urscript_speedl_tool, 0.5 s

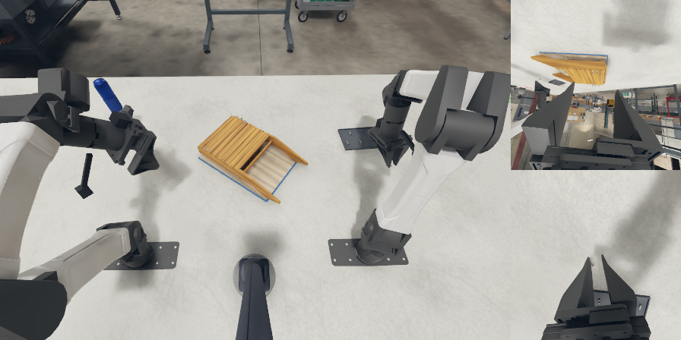R 426 591 412, 18 97 -18, -96 13 -26, 20. L -263 452 332, 47 75 46, -67 -3 74, 70. Camera 1392, 0 84 55, 100 0 0

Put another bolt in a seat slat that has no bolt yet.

speedl(in_tool([-0.048, -0.024, 0.015, 0.14, 0.14, -0.98]), a=5) # right
rq_move(187) # right
speedl(in_tool([0.000, 0.000, 0.000, 0.00, 0.00, 0.00]), a=5) # left
rq_move(17) # left
